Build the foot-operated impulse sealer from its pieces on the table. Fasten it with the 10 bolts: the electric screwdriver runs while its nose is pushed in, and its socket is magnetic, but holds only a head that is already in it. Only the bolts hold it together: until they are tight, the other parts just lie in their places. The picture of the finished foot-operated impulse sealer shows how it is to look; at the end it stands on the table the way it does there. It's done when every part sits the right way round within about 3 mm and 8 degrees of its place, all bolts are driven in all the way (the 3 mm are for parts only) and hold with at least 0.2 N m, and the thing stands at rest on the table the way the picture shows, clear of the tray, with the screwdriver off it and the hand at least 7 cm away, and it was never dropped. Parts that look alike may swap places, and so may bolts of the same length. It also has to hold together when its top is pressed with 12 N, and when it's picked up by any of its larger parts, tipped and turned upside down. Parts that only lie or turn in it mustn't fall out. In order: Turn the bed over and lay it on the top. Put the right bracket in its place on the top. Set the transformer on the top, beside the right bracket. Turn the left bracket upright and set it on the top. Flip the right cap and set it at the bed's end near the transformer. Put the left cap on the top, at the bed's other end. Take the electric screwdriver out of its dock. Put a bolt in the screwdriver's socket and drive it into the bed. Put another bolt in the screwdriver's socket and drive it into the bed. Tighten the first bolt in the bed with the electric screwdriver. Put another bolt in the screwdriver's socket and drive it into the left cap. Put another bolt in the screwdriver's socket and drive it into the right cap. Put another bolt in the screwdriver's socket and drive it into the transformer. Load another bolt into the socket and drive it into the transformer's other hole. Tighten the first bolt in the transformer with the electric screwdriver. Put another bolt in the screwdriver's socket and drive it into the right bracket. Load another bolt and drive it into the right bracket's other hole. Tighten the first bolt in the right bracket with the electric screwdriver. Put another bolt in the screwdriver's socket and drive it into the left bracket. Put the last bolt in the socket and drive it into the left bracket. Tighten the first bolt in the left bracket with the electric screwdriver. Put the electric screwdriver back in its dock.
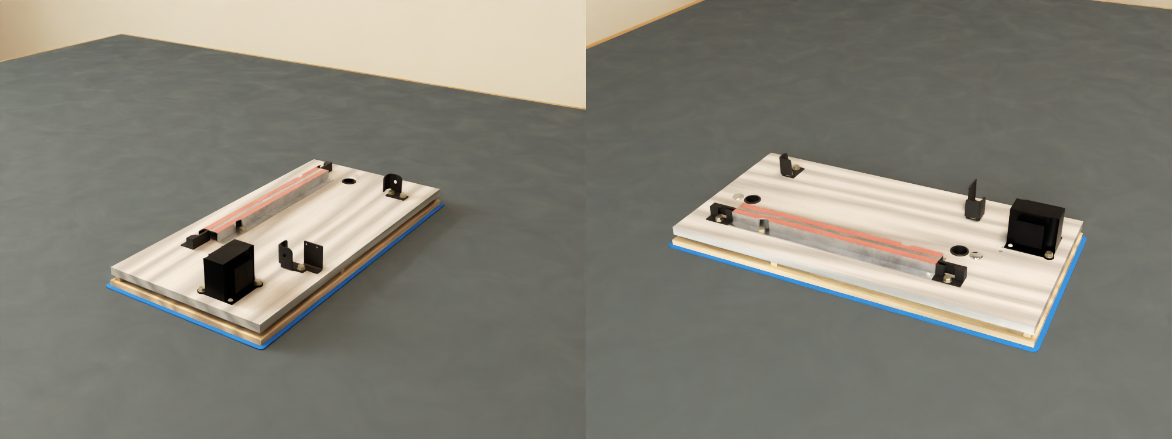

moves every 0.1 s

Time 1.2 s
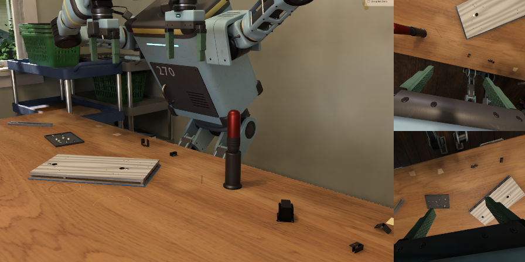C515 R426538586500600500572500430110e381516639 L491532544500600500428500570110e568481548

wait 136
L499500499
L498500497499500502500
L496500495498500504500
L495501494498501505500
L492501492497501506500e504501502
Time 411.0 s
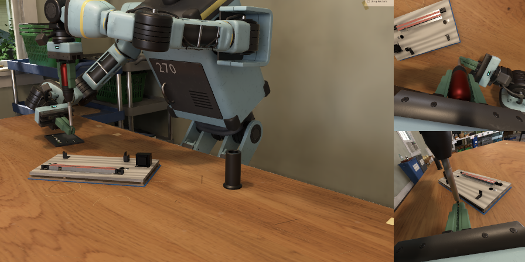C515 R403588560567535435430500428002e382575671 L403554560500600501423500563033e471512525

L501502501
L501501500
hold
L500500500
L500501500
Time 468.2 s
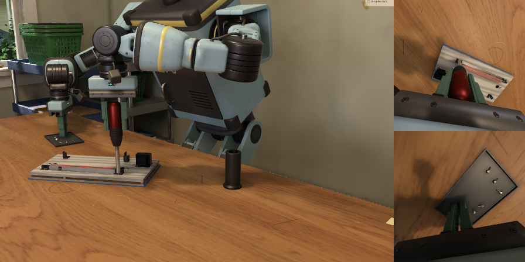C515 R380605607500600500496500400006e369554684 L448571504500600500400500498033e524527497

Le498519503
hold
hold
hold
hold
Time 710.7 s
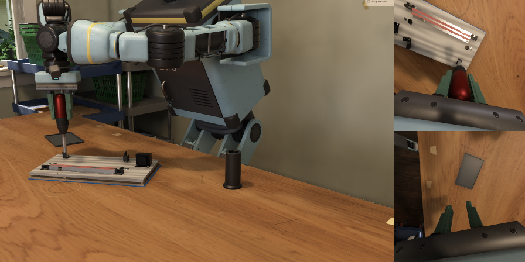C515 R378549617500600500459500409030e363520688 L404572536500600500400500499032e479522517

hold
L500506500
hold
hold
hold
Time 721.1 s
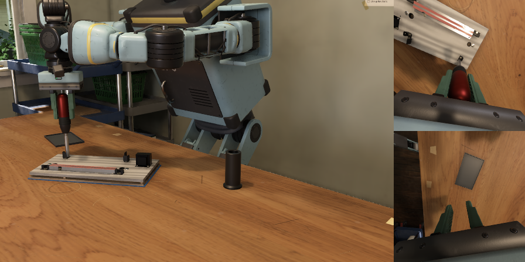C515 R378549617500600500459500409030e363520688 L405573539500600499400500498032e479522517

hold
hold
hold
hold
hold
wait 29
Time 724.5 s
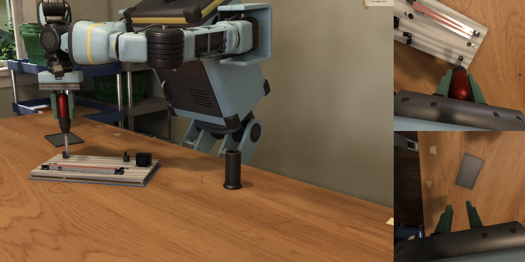C515 R378549617500600500459500409030e363520688 L405573539500600499400500498032e479522517

hold
hold
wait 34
L500503500
L500499500
L500494499
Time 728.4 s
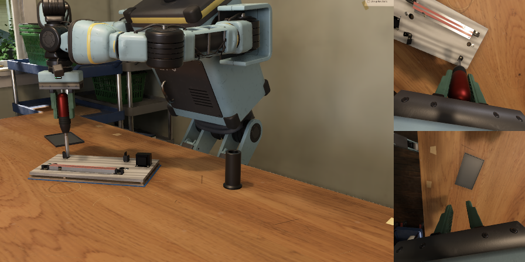C515 R378549617500600500459500409030e363520688 L405572539500600499400500498032e479522517

L499489499
L505483497
L519480493
L533481487
L542484482
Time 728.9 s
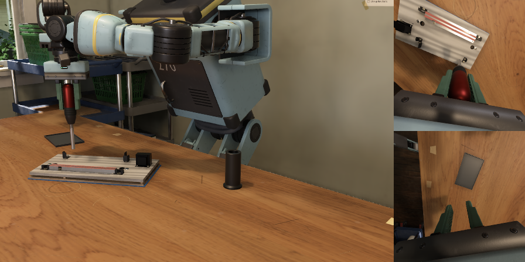C515 R378549617500600500459500409030e363520688 L412564536500600499400500498032e485519512

L547486481
L548487482
L549486483
L549486482
L549488481
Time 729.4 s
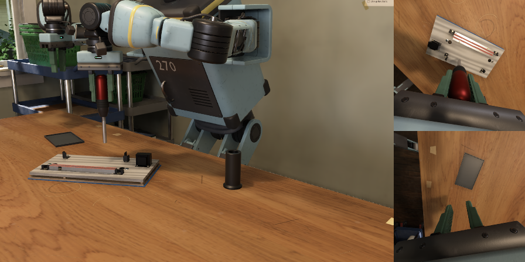C515 R378549617500600500459500409030e363520688 L438557526499600499400499498032e509517500

L549489481
L548489481
R500500500 L548490482
L550491482
L550491482
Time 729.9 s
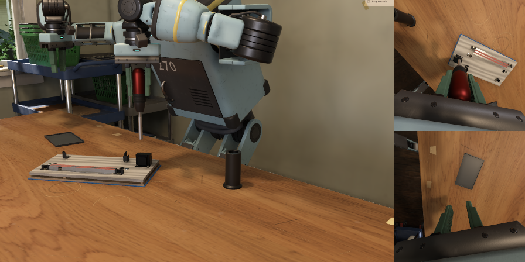C515 R378549617500600500459500409030e363520688 L464552516500600499400499498032e537516496

L549491481
L548491481
L547491481
L547492481
L547493482
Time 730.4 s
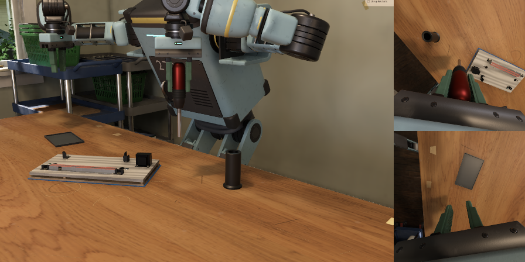C515 R378549617500600500459500409030e363520688 L490548506500600500400500498032e564515502

L548494482
L547495483
L546500483
L542504484
L532506487
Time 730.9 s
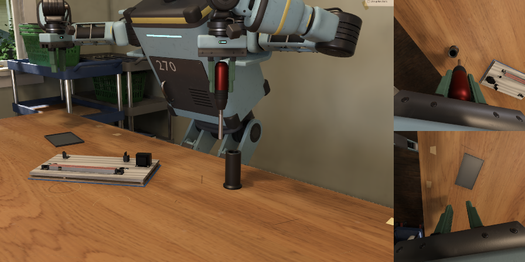C515 R378549617500600500459500409030e363520688 L516547497500600500400500498032e587514515

L520505491
L509503496
L502500499500500500500
hold
hold
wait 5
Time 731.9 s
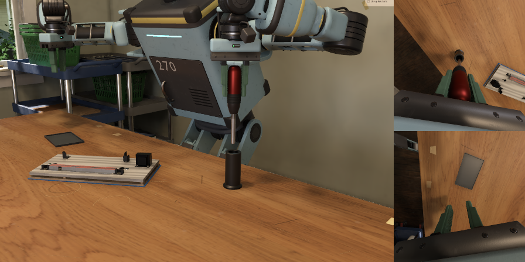C515 R378549617500600500459500409030e362520688 L521549495500600500400500498032e592514519

hold
hold
L500506500
L501515499
L501521499
L500524500
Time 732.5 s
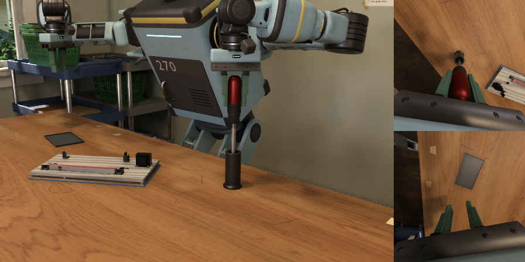C515 R378549617500600500459500409030e362520688 L521556494500600500400500498032e593514520

L500526501
L500526501
L500525500
L500525500
L500521500
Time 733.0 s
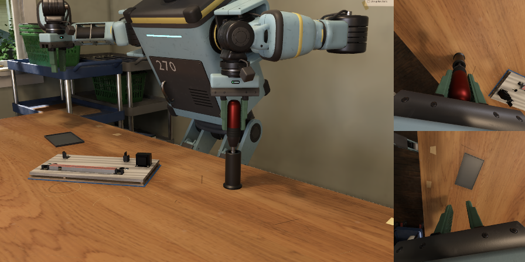C515 R378549617500600500459500409030e363520688 L521570495500600500400500498032e594514521

L500516500
L500510500
L500506501
L500503500
hold
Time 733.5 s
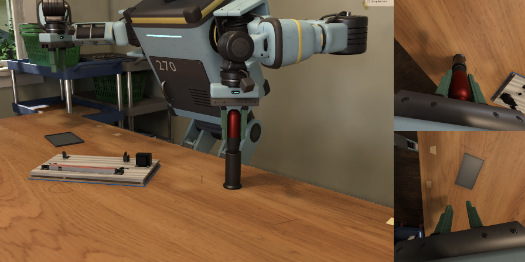C515 R378549617500600500459500409030e363520688 L521575494500600500400500498032e594515521

L500499500
hold
hold
L500500500500500500524
hold
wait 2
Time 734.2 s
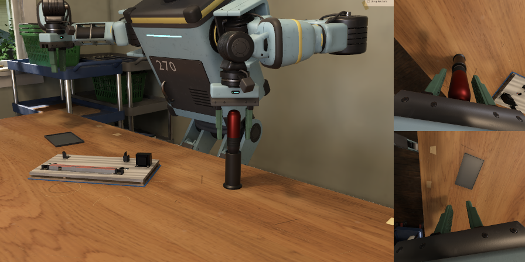C515 R378549617500600500459500409030e363520688 L521575494500600500400500498056e594515521

hold
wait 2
L500493500
L500483500500500500507
L500471500
L500462500500500500509
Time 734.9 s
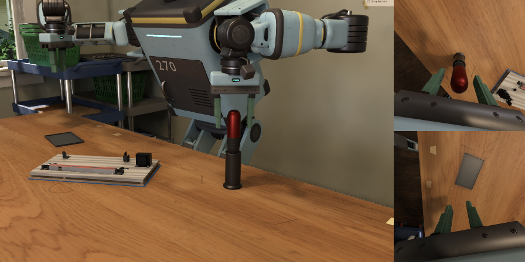C515 R378549617500600500459500409030e362520688 L521566494500600500400500498068e594514521

L501457501
L501457501
L501464501
L500474501
L500485500
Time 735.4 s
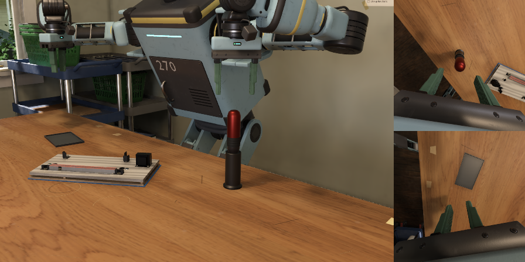C515 R378549617500600500459500409030e362520688 L521547495500600499400500498068e592513519

L500495500500500500505
hold
L500501500500500500497
hold
hold
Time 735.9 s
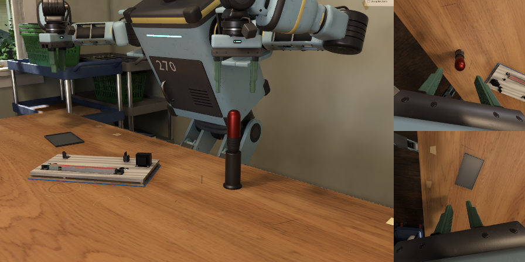C515 R378549617500600500459500409030e362520688 L522546495500600499400500498070e592513519

hold
hold
hold
hold
hold
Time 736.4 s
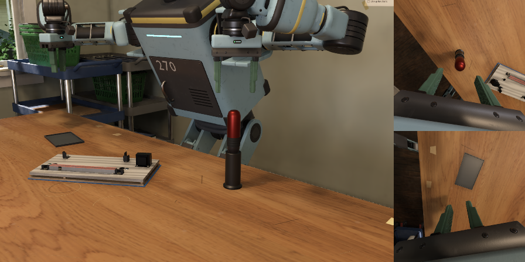C515 R378549617500600500459500409030e363520688 L522547495500600499400500498070e592513519

hold
hold
hold
hold
hold
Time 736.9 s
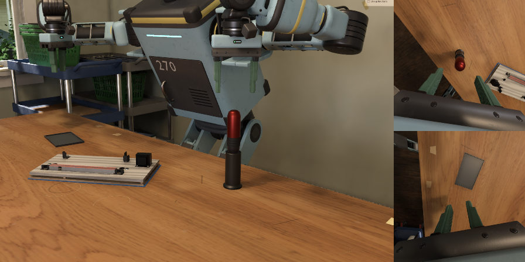C515 R378549617500600500459500409030e363520688 L522547495500600499400500498070e592513519

done
